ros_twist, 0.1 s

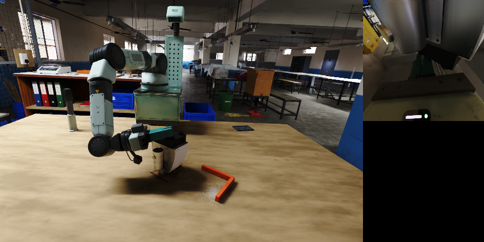R 503 90 178, -9 97 24, -100 -9 -3, 6. Camera 1076 125 413, -95 1 -32, 0 100 4

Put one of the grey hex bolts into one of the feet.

twist: {linear: {x: 0.000, y: -0.001, z: 0.000}, angular: {x: 0.00, y: 0.00, z: 0.00}}
gripper: {position: 0.004}
